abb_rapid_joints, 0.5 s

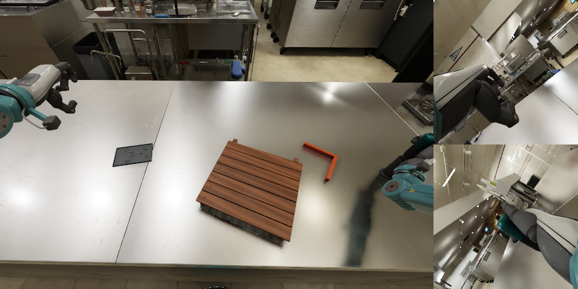R joints 66 57 -115 55 -37 -70 -101, 575 -634 176, 97 -1 26, -2 -100 1, 0, tips 68 96 78, 22 55 96, 5 47 90. L joints 25 42 6 117 31 -56 16, 588 379 315, 64 -1 -77, -77 0 -64, 30, tips 16 -16 107, 16 -78 108, 6 -44 74. Torso joints 297. Base. Head 0 48. Camera 151 0 591, 67 0 -74, 0 -100 0
T_ROB_R: MoveAbsJ [65.7,56.7,-115.4,55.0,-37.4,-70.2,-101.0], vmax, fine, tool0;
T_ROB_R: g_MoveTo 0.0;
T_ROB_R: Set_thumb [67.7,95.5,77.6];
T_ROB_R: Set_index [21.7,55.5,95.6];
T_ROB_R: Set_middle [5.0,47.4,90.1];
T_ROB_L: MoveAbsJ [25.3,41.7,5.7,116.7,31.2,-55.8,16.2], vmax, fine, tool0;
T_ROB_L: g_MoveTo 30.2;
T_ROB_L: Set_thumb [15.8,-15.7,107.0];
T_ROB_L: Set_index [16.2,-78.2,107.9];
T_ROB_L: Set_middle [6.2,-43.5,74.1];
Set_torso [297.3];
Set_base [0.0,0.0,0.0];
Set_head [-0.1,48.1];

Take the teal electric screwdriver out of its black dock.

T_ROB_R: MoveAbsJ [66.8,57.9,-114.5,56.0,-38.5,-71.8,-100.0], vmax, fine, tool0;
T_ROB_R: Set_thumb [64.6,96.0,79.5];
T_ROB_R: Set_index [22.0,48.5,88.5];
T_ROB_R: Set_middle [4.9,41.3,79.6];
T_ROB_L: MoveAbsJ [25.2,41.8,5.8,116.7,31.2,-55.7,16.2], vmax, fine, tool0;
T_ROB_L: g_MoveTo 29.8;
T_ROB_L: Set_thumb [15.7,-15.0,107.4];
T_ROB_L: Set_index [16.1,-78.5,107.9];
T_ROB_L: Set_middle [6.2,-43.3,73.7];
Set_base [0.0,0.2,0.0];
